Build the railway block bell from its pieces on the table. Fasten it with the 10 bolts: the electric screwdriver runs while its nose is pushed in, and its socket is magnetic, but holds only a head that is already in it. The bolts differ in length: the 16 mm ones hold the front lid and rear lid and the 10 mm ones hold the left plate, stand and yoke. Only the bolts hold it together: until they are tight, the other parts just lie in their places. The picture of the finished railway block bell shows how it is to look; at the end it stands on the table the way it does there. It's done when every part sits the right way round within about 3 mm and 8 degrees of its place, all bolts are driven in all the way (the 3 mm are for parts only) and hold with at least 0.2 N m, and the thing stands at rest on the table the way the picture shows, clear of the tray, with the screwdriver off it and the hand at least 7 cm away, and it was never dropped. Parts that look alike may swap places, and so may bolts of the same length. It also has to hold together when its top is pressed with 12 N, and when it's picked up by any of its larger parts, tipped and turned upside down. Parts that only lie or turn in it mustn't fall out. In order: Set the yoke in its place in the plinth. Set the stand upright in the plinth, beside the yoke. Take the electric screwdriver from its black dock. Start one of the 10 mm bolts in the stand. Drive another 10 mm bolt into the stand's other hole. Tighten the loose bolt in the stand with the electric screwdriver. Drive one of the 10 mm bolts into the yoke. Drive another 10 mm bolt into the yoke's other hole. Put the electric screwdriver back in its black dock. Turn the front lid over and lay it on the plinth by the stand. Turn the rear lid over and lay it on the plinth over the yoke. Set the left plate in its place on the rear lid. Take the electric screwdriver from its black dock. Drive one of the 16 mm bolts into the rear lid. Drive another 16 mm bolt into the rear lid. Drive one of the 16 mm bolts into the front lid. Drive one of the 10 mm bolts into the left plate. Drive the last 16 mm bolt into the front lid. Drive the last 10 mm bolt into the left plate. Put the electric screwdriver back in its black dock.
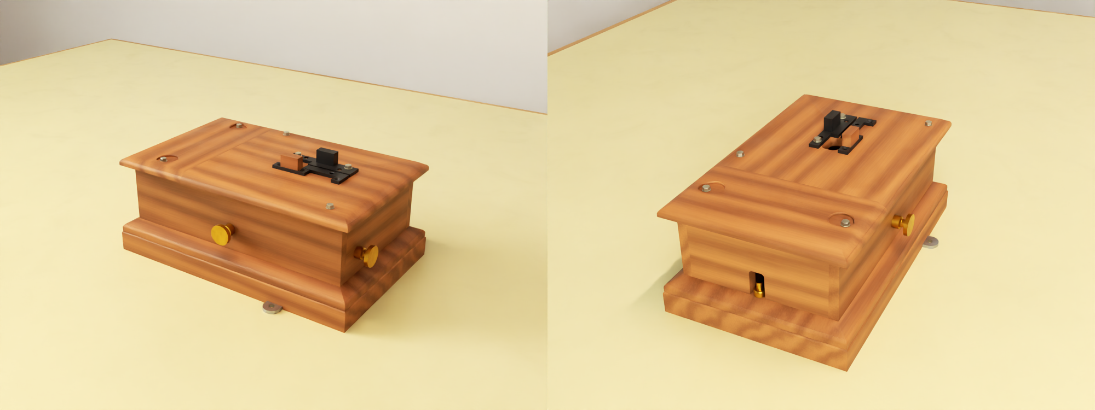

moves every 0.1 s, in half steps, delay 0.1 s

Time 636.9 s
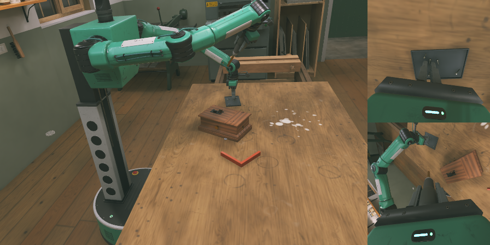C529 R554594584471578555537563431036e486570516 L562703678500600500472500404009e490604721

hold
hold
hold
hold
hold
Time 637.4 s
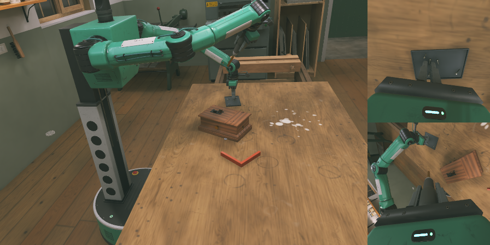C529 R554594584471578555537563431036e486570516 L562703678500600500472500404009e490604721

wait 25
L498498497
L497500495
L497504495
L498508497501500502500
L497508500
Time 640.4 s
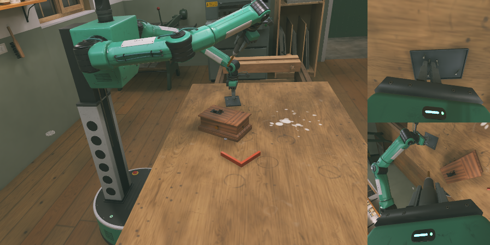C529 R554594584471578555537563431035e486570516 L562703678500600500472500404009e490605721

L497506500
L497504500
hold
hold
